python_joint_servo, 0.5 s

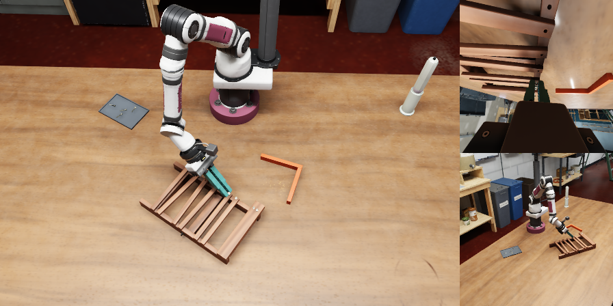R joints 28 40 127 67 50 6, 361 -6 54, 36 57 -74, -85 53 0, 6. Camera 903 62 1084, -55 -5 -84, -6 100 -3
arm.servo_j([0.485, 0.701, 2.209, 1.163, 0.871, 0.112])
arm.gripper.move(0.006)

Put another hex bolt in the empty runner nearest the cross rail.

arm.servo_j([0.485, 0.711, 2.206, 1.173, 0.870, 0.101])
arm.gripper.move(0.005)
